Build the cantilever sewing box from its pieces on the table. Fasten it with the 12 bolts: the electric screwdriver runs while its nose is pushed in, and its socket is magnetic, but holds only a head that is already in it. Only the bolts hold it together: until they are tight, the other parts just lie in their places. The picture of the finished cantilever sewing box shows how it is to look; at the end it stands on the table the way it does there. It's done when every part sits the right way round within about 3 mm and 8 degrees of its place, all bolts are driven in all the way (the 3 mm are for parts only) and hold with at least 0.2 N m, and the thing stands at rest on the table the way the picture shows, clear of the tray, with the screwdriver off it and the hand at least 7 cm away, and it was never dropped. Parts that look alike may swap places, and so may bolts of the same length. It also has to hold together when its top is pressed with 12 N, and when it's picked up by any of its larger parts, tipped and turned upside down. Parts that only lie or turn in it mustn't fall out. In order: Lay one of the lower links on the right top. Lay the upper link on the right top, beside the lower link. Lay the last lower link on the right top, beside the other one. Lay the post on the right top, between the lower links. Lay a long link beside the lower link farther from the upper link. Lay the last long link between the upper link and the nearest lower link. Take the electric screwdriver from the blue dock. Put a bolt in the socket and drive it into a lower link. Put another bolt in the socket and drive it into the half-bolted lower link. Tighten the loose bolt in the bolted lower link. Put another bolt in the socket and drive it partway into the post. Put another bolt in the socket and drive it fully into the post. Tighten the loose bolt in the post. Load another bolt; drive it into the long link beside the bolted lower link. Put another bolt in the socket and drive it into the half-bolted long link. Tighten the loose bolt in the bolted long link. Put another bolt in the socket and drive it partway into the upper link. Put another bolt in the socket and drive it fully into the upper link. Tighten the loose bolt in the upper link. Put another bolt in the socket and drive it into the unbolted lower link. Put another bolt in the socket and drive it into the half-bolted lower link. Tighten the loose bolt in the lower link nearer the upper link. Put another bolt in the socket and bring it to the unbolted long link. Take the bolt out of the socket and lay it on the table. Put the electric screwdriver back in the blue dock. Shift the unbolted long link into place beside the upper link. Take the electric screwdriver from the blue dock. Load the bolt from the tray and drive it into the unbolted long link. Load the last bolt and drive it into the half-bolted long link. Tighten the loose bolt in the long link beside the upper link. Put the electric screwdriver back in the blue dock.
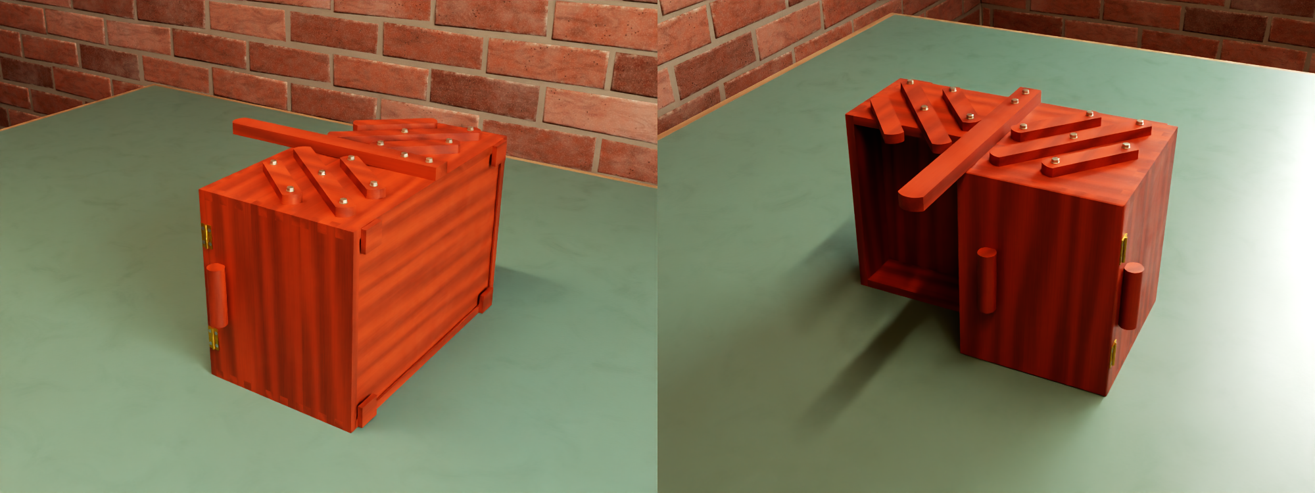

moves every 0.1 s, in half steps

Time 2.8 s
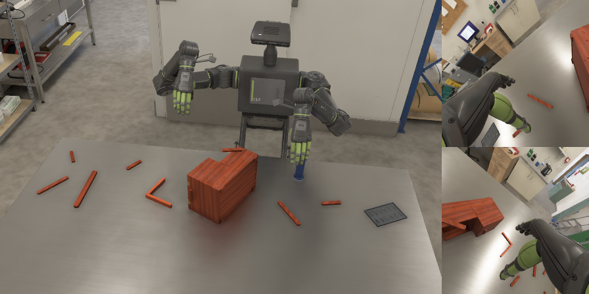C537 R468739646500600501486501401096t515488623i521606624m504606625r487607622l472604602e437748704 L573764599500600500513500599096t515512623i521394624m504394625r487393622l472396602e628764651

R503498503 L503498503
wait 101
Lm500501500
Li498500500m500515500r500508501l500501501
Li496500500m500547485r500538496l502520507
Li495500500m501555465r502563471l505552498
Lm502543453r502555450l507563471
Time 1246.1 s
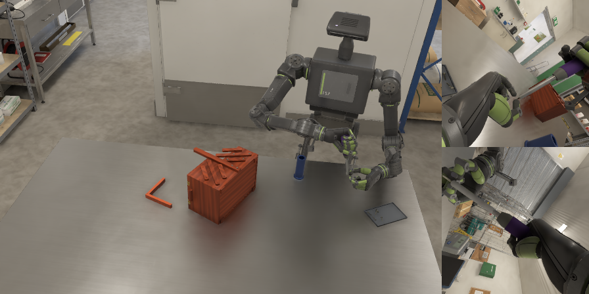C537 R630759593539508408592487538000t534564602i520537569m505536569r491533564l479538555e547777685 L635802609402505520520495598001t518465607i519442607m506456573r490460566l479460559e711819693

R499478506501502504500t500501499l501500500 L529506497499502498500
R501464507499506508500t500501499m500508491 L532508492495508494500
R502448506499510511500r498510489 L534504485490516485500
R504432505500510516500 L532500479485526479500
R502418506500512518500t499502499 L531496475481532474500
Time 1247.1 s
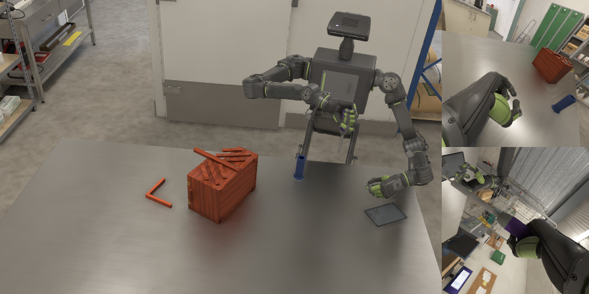C537 R620731595517514402598510519000t535564603i520537569m506536569r490532564l479538555e536739684 L653804598431551552561501579001t518465607i519442607m506456574r490460566l479460559e723803662

R415492508500508500500 L528492477489510455500
R417496506500506500500r500511489 L525494480495496453500
R417496506500506500500 L521496485499482454500
R418494508500508500500l500500499 L515498490501472460500
R417494506501508502500m500508490 L511496494502466465500
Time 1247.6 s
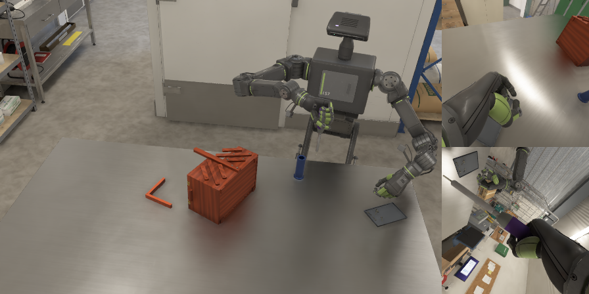C537 R598730596511513401599510512000t535564603i520537569m506536569r491533564l479538554e527743695 L660805593452575545547479586001t518465607i519442607m506456574r490460566l479460559e729792654

R416496505503508500500 L509496495503462466500
R416496505502506499500 L506496495504460468500
R417496504500506500500 L506498495504460471500
R417498504500508500500 L506498495504460471500
R419498505501508502500 L506498495504460473500
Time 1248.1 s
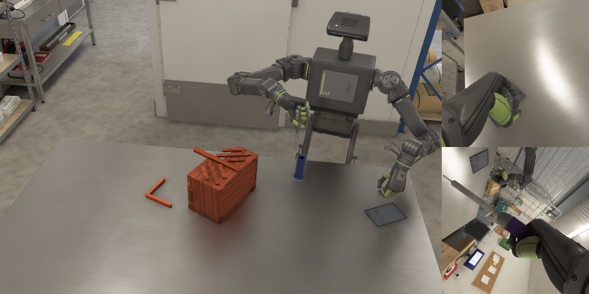C537 R575730597505513401599510506000t535564603i520537569m506536569r491533564l479538554e521747704 L663805590461587531504468595001t518465607i519442607m506456574r490460566l479460559e730788651

R416496505501508502500 L505496496502458475500
R416496505502508499500i502507488r499510488l501500500 L507498496502456475500
R416496505502508499500m499508490 L507498496501456476500
R417496506500508500500 L507498496501456479500
R417496506500508500500t499502499 L509500495499454480500
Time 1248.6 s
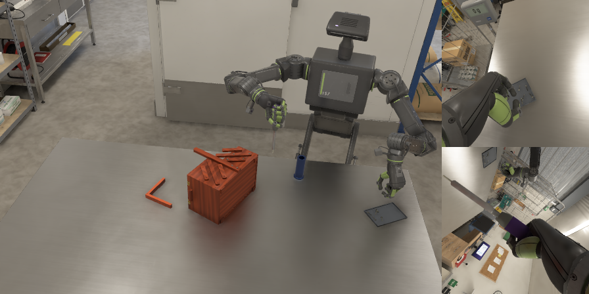C537 R554730598499513401600510500000t535564603i520537569m505535568r491532563l479538554e518749711 L665805588470593519463470588001t518465607i519442607m506456574r490460566l479460559e724786646

R417496506501508502500l501500501 L509500495498454481500
R419494505501506502500 L507500496496454483500
R417496504502508499500r498510489 L506500498494454484500e480476475
R417496504502508499500m500508491 L505500496494454484500e505436462
R417494506501508502500 L509500495493452485500e513410456
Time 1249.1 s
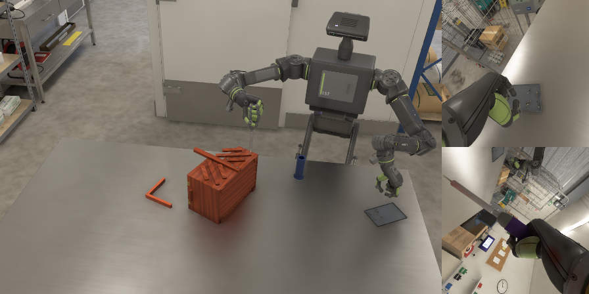C537 R528730599492513401599510493000t535563603i520537569m505536569r490532563l479538554e517749714 L667806586482598502422484561001t518465607i519442607m506456574r490460566l479460559e719780640

R420494507501508502500 L512500495494452487500e501410460
R421496505500508500500 L512502495494452487500e485416463
R421496505500508500500i501508489 L509506495493452485500e472424466
R424496506503508500500r499511489 L509512495494456487500e466446474
R433494504503506500500 L507522496495466491500e467478486
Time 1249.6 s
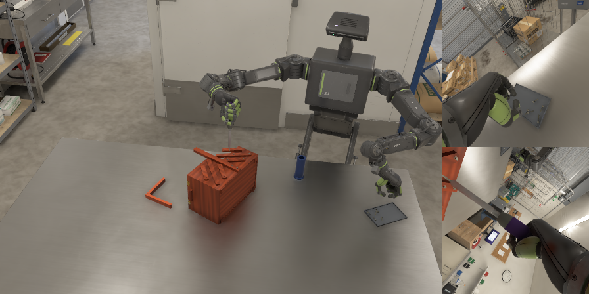C537 R506730600485514402599510486000t535563603i520537569m505536569r490532564l479538554e517747712 L669809584496599491403498523001t518465607i519442607m506456574r490460566l479460559e715759630

R446494503500504500500 L506528498498478494500
R461496503500504500500 L504528499e483502496
R478496502m501508491 L504520502500498500500
R493496504501502502500 L503508503
hold
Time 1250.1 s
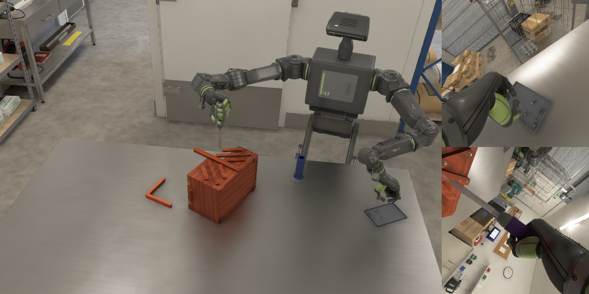C537 R497730600483513402598510484000t535563603i520537569m506536569r490533564l479538555e519744709 L670814583498599490401500516001t518465607i519442607m506456574r490460566l479460559e712759630

Rr500510489
R504496502502502499500
hold
hold
Rm500508490
hold
Rm499508490
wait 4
B500494504
